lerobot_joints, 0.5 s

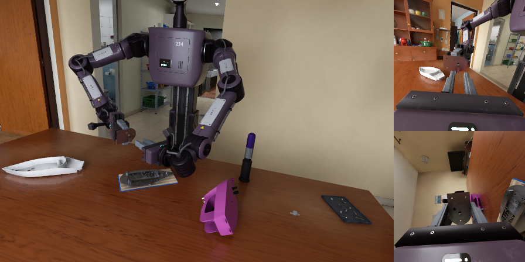R joints 55 51 -111 103 39 6 -32, 503 -33 187, 63 78 -6, -4 -4 -100, 53. L joints 63 23 -105 40 4 94 -122, 522 50 178, -42 -91 0, -91 42 -1, 21. Torso joints 779. Base. Camera 1187 418 493, -92 -23 -32, -27 96 8
{"right_j1.pos": 54.6, "right_j2.pos": 51.1, "right_j3.pos": -111.4, "right_j4.pos": 102.7, "right_j5.pos": 39.2, "right_j6.pos": 5.8, "right_j7.pos": -31.5, "right_grip.pos": 48, "left_j1.pos": 62.9, "left_j2.pos": 22.7, "left_j3.pos": -105.2, "left_j4.pos": 40.2, "left_j5.pos": 4.5, "left_j6.pos": 93.7, "left_j7.pos": -121.7, "left_grip.pos": 19, "t1.pos": 778.6, "forward.pos": 0.0, "left.pos": 0.0, "turn_left.pos": 0.0}

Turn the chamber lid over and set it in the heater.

{"right_j1.pos": 53.7, "right_j2.pos": 47.1, "right_j3.pos": -111.4, "right_j4.pos": 99.6, "right_j5.pos": 42.8, "right_j6.pos": 5.7, "right_j7.pos": -31.6, "right_grip.pos": 39, "left_j1.pos": 62.7, "left_j2.pos": 22.4, "left_j3.pos": -105.2, "left_j4.pos": 39.6, "left_j5.pos": 4.5, "left_j6.pos": 94.0, "left_j7.pos": -121.8, "left_grip.pos": 19, "t1.pos": 779.9, "forward.pos": 0.0, "left.pos": 0.2, "turn_left.pos": 0.0}
